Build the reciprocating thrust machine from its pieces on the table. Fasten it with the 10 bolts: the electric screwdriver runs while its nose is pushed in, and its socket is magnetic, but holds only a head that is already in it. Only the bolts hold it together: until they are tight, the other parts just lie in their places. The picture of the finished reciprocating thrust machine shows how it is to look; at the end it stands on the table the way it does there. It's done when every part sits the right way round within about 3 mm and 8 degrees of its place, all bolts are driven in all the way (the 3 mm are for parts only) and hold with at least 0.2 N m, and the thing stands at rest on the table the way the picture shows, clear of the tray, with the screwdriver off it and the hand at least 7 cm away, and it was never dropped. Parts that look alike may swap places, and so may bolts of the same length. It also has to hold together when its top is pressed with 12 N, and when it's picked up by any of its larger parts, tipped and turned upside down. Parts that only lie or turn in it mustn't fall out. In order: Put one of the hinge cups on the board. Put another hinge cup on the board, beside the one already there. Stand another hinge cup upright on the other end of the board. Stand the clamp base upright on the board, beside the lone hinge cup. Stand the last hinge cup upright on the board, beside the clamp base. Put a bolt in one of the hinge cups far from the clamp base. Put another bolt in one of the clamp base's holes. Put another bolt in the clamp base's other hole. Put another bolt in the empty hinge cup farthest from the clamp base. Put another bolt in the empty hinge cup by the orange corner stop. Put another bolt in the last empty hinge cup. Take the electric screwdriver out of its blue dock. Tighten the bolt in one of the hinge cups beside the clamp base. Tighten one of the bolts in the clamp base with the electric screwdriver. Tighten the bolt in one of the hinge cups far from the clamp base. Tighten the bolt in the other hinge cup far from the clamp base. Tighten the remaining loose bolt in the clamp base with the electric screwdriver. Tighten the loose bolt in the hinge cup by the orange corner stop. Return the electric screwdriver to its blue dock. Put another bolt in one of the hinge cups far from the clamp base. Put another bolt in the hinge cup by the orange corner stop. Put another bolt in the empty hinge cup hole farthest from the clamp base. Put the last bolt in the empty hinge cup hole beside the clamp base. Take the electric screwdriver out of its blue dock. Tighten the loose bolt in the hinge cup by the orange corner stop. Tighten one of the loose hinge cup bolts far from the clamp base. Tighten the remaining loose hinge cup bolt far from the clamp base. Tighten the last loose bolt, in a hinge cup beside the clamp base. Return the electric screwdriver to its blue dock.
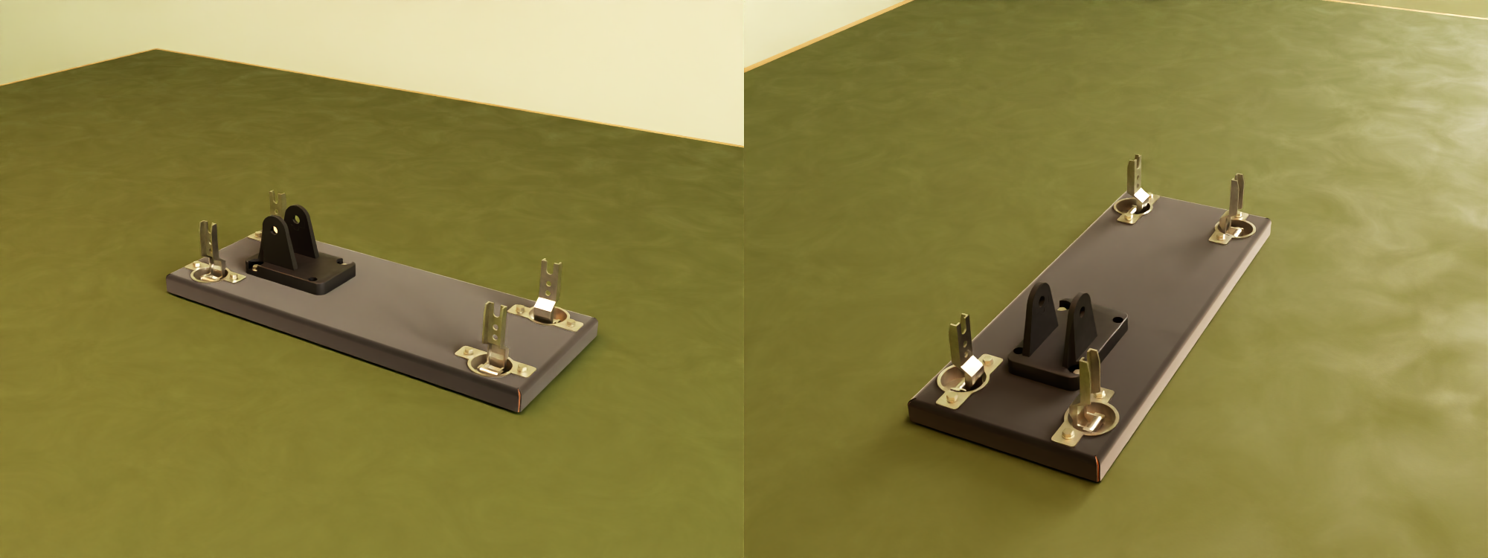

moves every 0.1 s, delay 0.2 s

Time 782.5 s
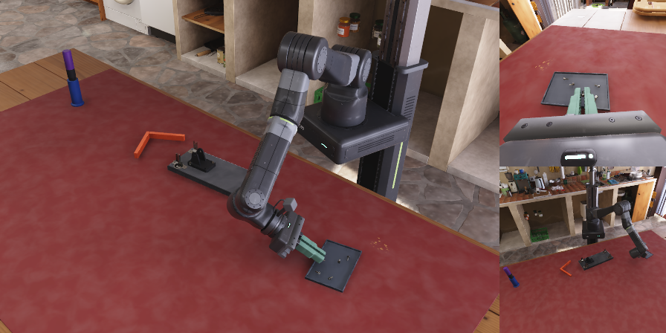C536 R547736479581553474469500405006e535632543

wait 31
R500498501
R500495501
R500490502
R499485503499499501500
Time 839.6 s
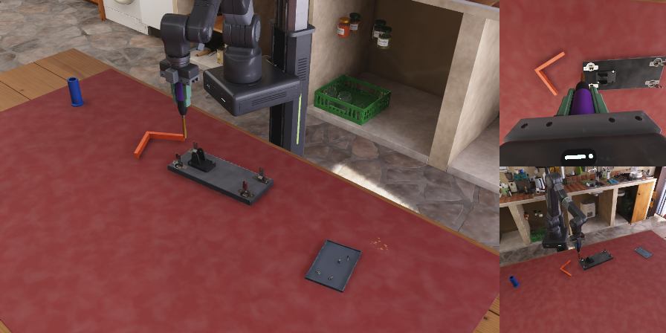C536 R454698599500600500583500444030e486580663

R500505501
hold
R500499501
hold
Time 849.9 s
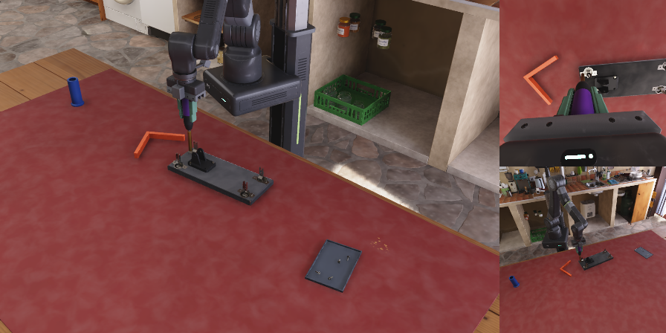C536 R456709600499600499582500443030e486583656

R500505501
hold
R499505501
hold
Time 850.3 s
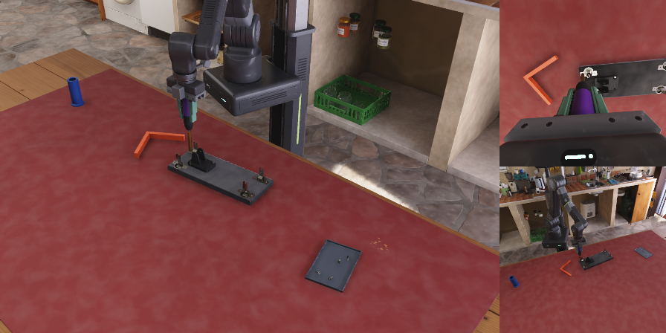C536 R456710600499600499582500443030e486583656

R499506501
hold
hold
R500506501500500500500
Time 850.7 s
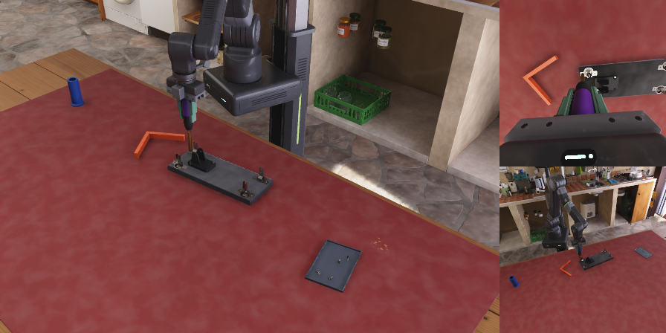C536 R456710600500600499582500443030e486583656

hold
hold
hold
hold
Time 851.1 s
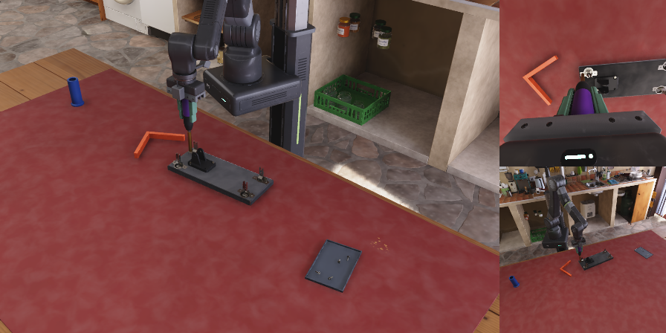C536 R456710600499600499582500443030e486583656

R500506501
hold
hold
hold
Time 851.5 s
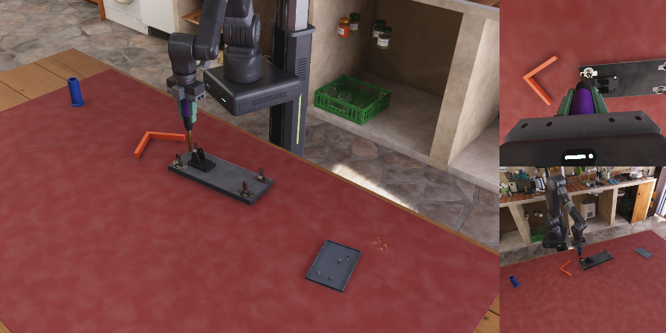C536 R456710600499600499582500443030e486583656

hold
hold
hold
hold
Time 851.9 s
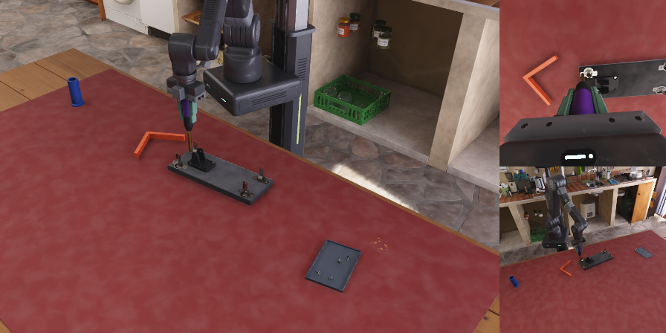C536 R456710600499600499583500444030e486584656

hold
hold
hold
hold
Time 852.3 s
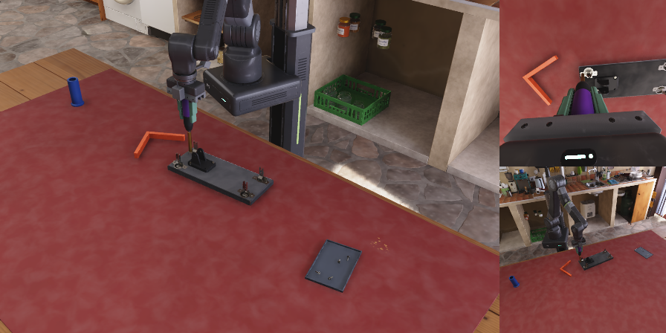C536 R456710600499600499582500443030e486584656

hold
hold
hold
hold
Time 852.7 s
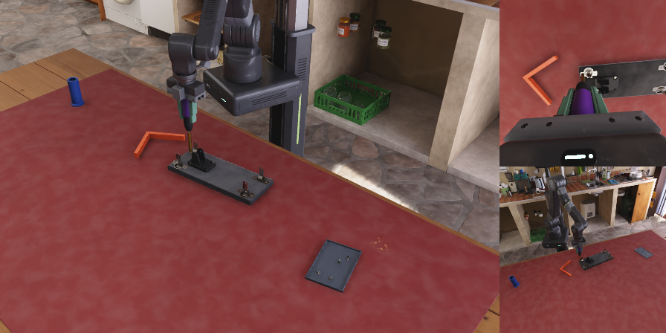C536 R456710600499600499582500443030e486584656

hold
hold
hold
hold
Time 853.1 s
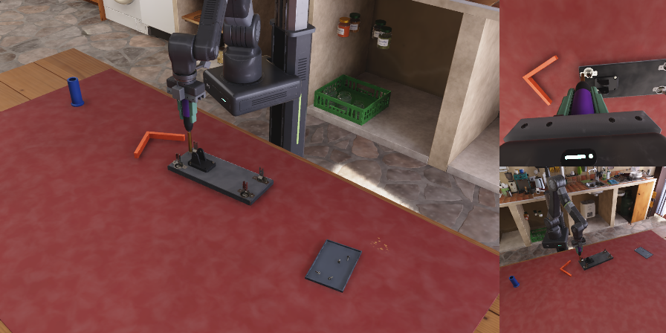C536 R456710600499600499582500443030e486584656

hold
hold
hold
hold
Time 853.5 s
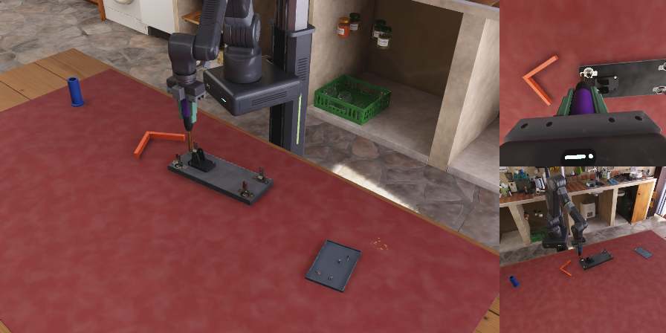C536 R456710600499600499582500443030e486584656

hold
R500503502499500499500
R499500504497500499500
R498498507494500499500
R498500510490500498500
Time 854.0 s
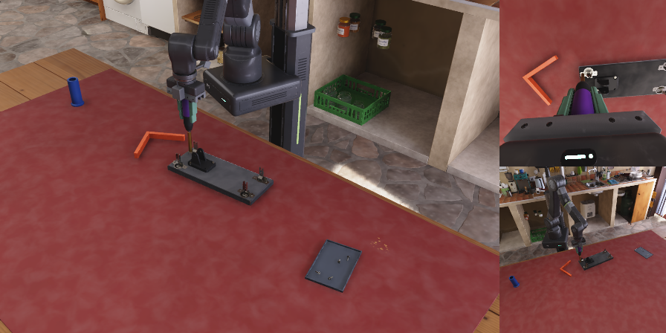C536 R456710601500600498582499443030e486583657

R497502513488500497500
R497503514487500497500
R497503514486500497500
R498504514487501498500
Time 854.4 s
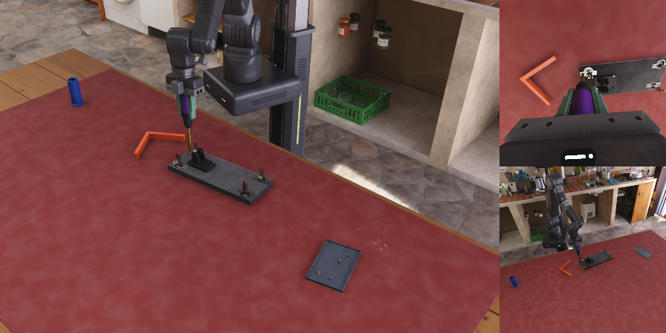C536 R455710604503599485582489444030e485580663

R498504512489501498500
R498504509492500498500
R499502505496500499500
R500500501
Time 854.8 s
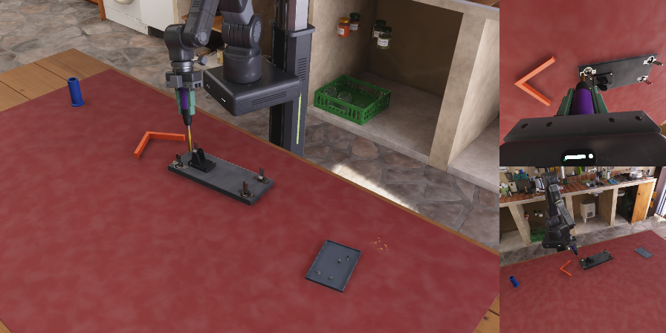C536 R454711611506593463581474448030e482578671

R500498499503500501500
R500496497504500501500
R500496498503500501500
R500496499
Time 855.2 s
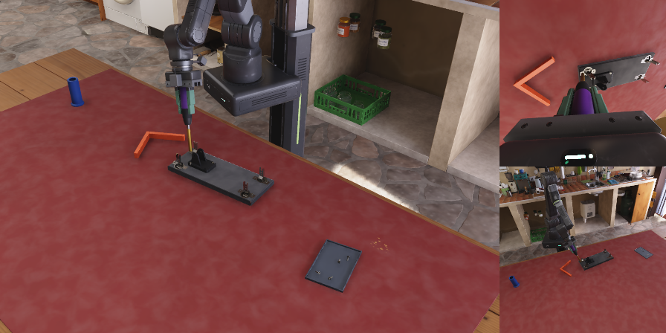C536 R454711611507593463581474448030e482578671

R501496499
R501494500501500500500
R500494500
hold
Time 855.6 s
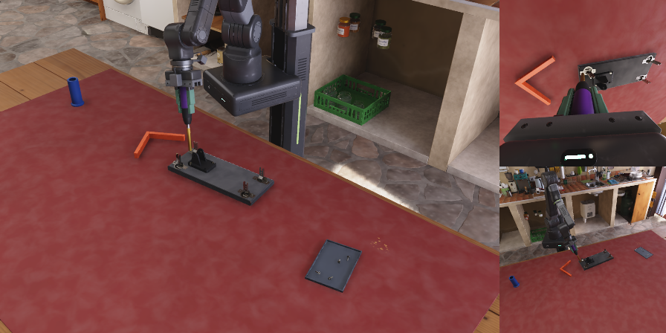C536 R454710610506594466582476447030e483578671

hold
hold
hold
hold
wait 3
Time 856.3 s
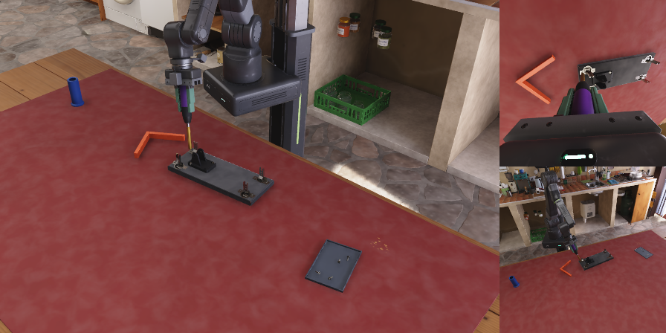C536 R454709610506594467582476447030e484577672

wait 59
R500498501
R500494503
R500489505
R500482506
R501478504501500500500
R506478496503500501500
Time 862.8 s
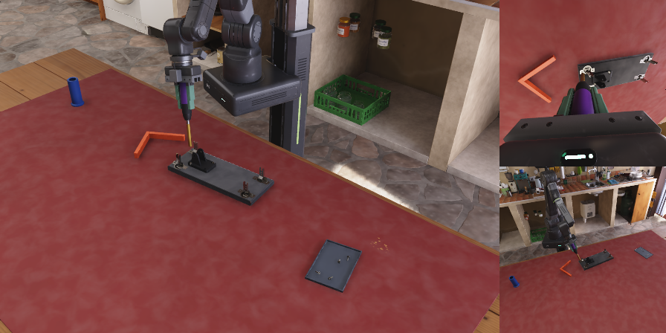C536 R454705611506594467582476447030e485576674

R512482487506500501500
R518488476508500502500
R523495467510500502500
R526498463511500502500
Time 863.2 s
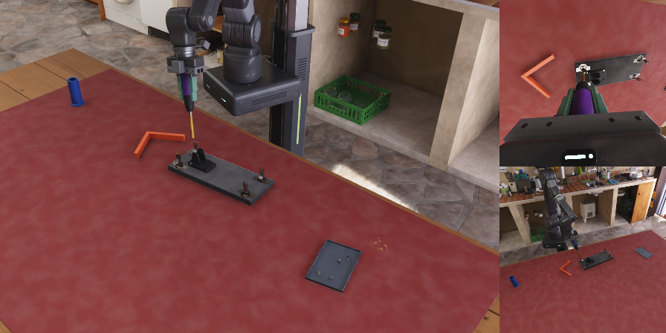C536 R458697607505596473582481446030e488575680

R526499463511500502500
R524500467510500502500
R521502472508500501500
R515507480506500501500
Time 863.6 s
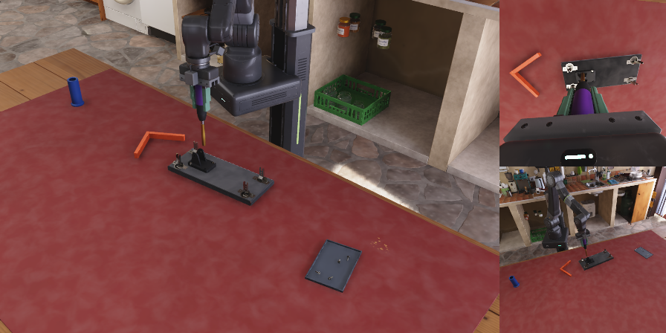C536 R470697589501600492582495443030e493580662

R509511488504500501500
R504511494
R501507499
R500503501
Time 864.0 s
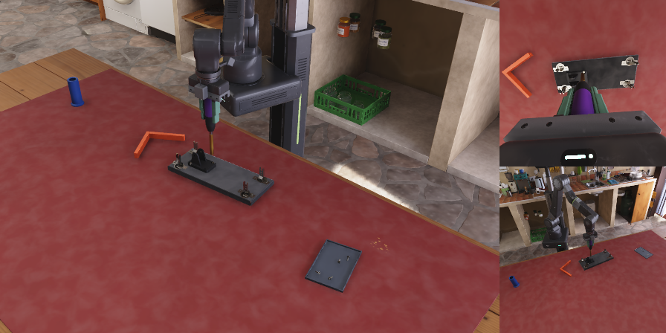C536 R475701582499600499582500443030e494584654

hold
hold
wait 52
R501500500501500501500
R504502498502500503500
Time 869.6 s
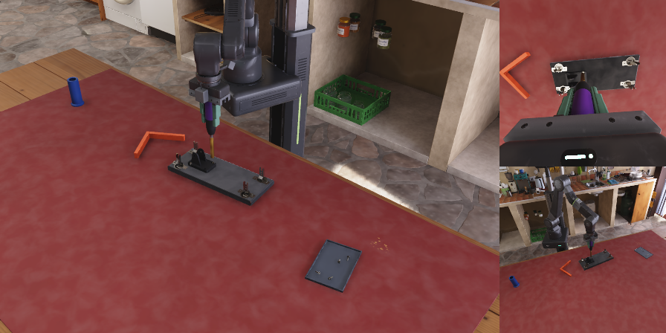C536 R475703582499600499582500443030e494585652

R507504496503500505500
R510505494505500507500
R510505494505500508500
R508504495504500507500
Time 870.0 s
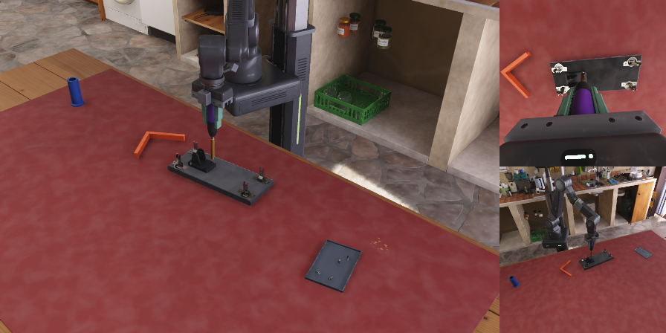C536 R477704581494600503582507443030e497588648

R504503498502500504500
R502503500501500501500
R500502501
R500502501
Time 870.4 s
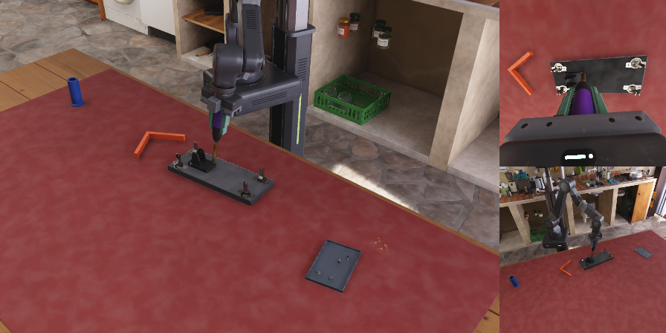C536 R480706578485599509581517444030e500590644

R499501501
R499500502
R497500503
R496500504499500499500
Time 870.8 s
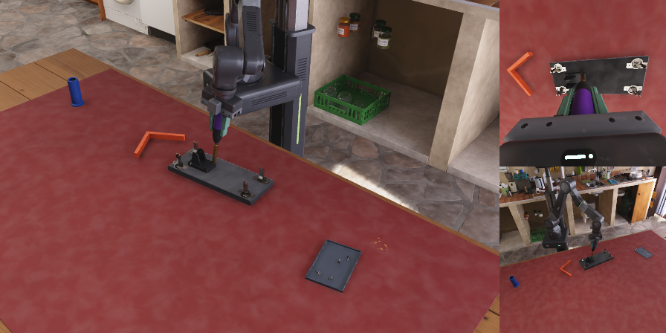C536 R480707578486599509581517444030e500591643

R495500504498500497500
R493499506496500494500
R491499507495500492500
R491500507494500492500
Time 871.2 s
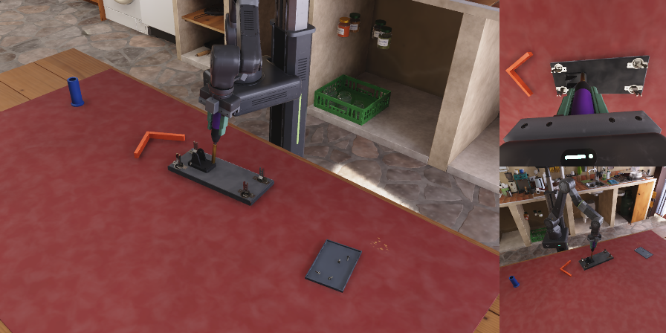C536 R478707579488599507581514444030e499590645

R494500505496500494500
R498500502
R500501500
R501502500
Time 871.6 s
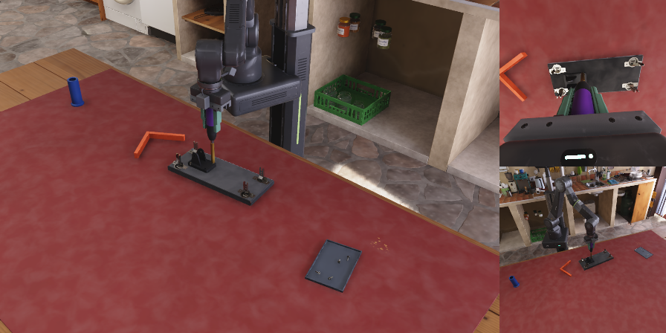C536 R475707582500600499582500443030e494587649

hold
R500502501
hold
R500503501
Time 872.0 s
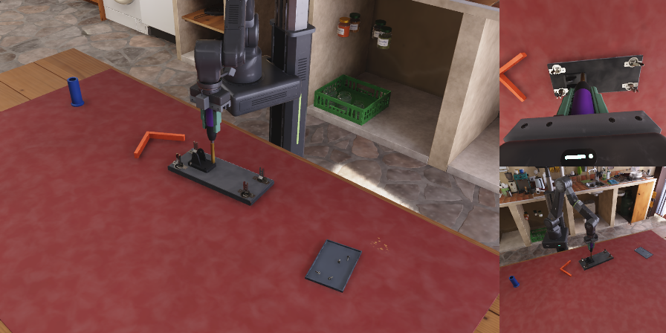C536 R475707582499600500582500443030e494587648

hold
R500503500
R500502501
R500503501
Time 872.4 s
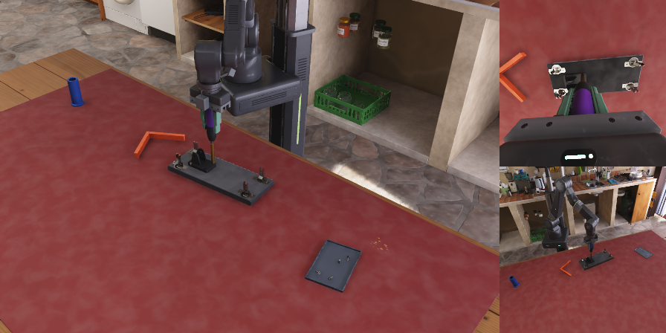C536 R475708582500600499582500443030e494587648

R500503501
R500503501
R500504501
hold
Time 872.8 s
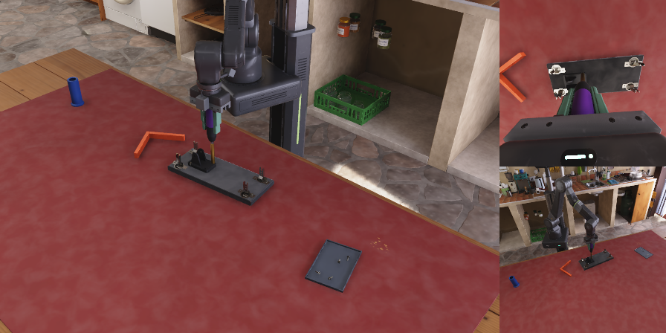C536 R475708582500600499582500443030e494587648

R500504501
hold
R500504501
hold
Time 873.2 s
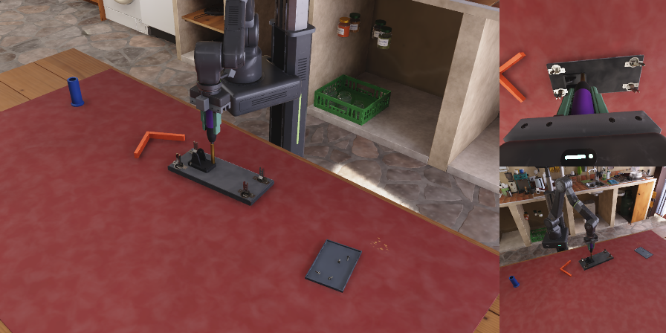C536 R475709582500600499582500443030e494588648

R500504501
hold
R500504501
R500505501
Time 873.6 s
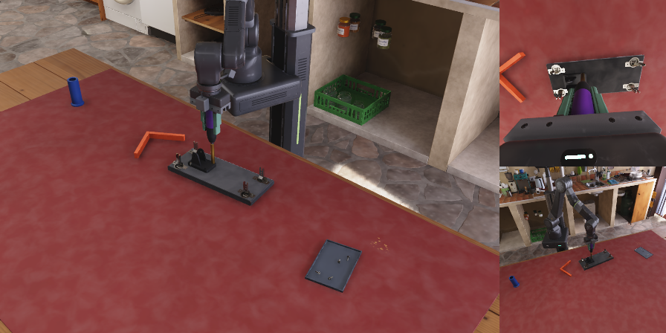C536 R475709582500600499582500443030e494588648

hold
R500505501
hold
R500505501
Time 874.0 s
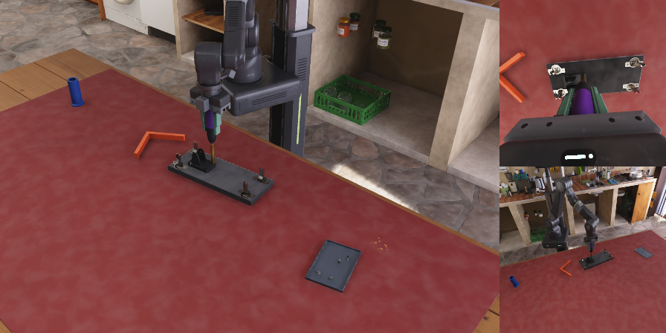C536 R475709582500600499582500443030e494588647

hold
R500505501
hold
R500505501
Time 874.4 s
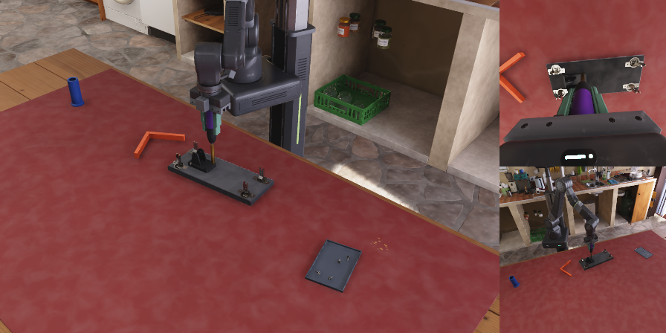C536 R475709582500600499582500443030e494588647

hold
R500505501
hold
R500505501
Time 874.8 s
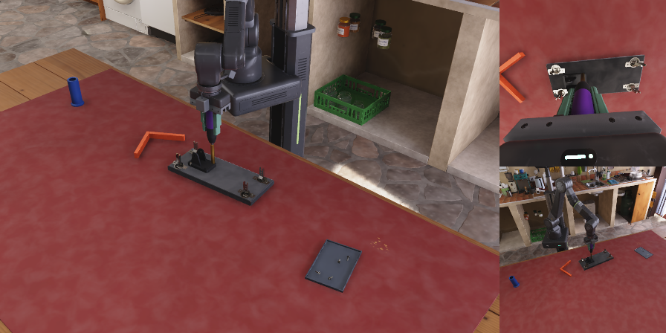C536 R475709582500600499582500443030e494588647

hold
hold
hold
hold
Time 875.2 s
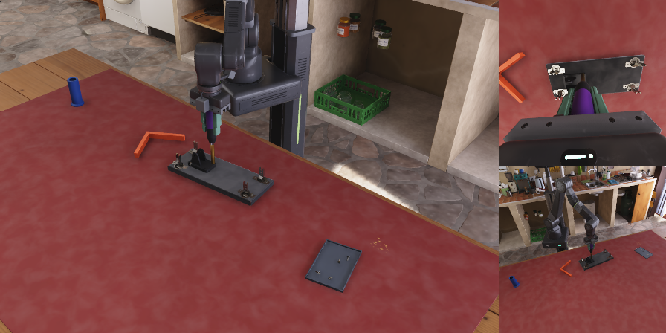C536 R475710582500600499582500443030e494588647

hold
hold
hold
hold
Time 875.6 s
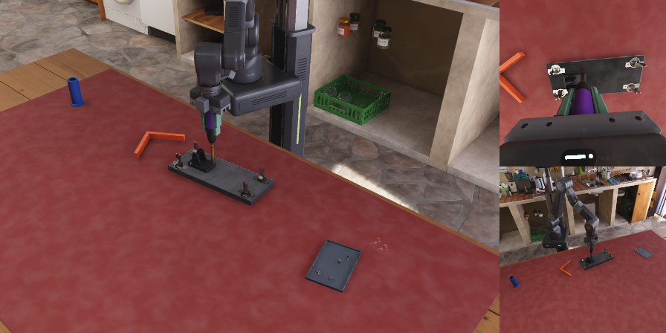C536 R475710582500600499582500443030e494588647

hold
hold
hold
hold
